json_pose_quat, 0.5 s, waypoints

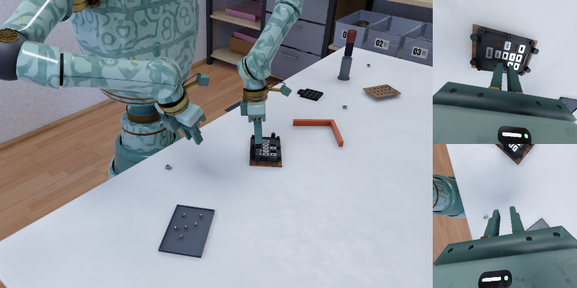R 412 -173 901, 0 42 -91, 100 0 0, 22. L 455 49 808, 17 -4 -98, 58 -80 13, 11. Base. Camera 1016 -773 1446, -55 62 -55, 75 66 0
{"right": {"position": [0.412, -0.173, 0.901], "rotation": [0.153, -0.692, -0.689, -0.154], "gripper": 0.022}, "left": {"position": [0.455, 0.049, 0.808], "rotation": [0.046, 0.946, 0.311, 0.075], "gripper": 0.011}, "base": [0.000, 0.000, 0.000]}

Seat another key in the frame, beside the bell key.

{"left": {"position": [0.455, 0.050, 0.799], "gripper": 0.007}}
